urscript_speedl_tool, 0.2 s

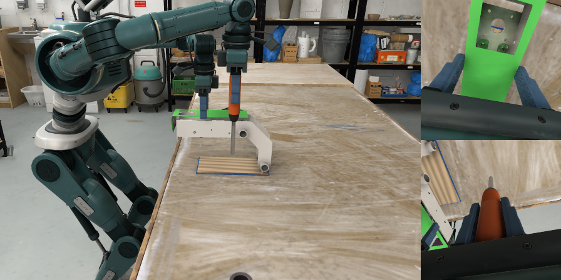R 62 247 864, -1 100 1, -4 1 -100, 29. L -19 361 1096, 0 100 -1, 6 1 100, 73. Base. Camera 560, 0 39 92, 100 0 0

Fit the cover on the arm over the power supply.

speedl(in_tool([0.000, 0.000, 0.000, 0.00, 0.00, 0.00]), a=5) # right
rq_move(254) # right
speedl(in_tool([-0.008, -0.001, 0.007, 0.00, 0.00, 0.00]), a=5) # left
rq_move(108) # left
set_base([0.000, 0.000, 0.00])
